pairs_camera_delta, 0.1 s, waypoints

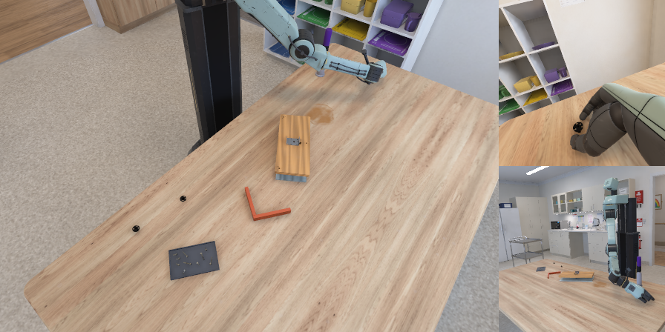R 587 -489 1584, -24 -17 96, 95 -26 19, 21, tips 19 28 149, 20 83 150, 8 52 89, -13 49 80. Base. Camera 945, 0 -63 -78

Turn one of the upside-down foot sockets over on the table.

position x=-1 y=+0 z=+1 rotation rx=+0.0 ry=+0.0 rz=+0.0 grip=-1 thumb thumb_x=+0 thumb_y=+0 thumb_z=+0 index index_x=+0 index_y=+0 index_z=+0 middle middle_x=+0 middle_y=+0 middle_z=-1 ring ring_x=+0 ring_y=+0 ring_z=+0 | base forward=+1 left=+0 turn_left=+0.0
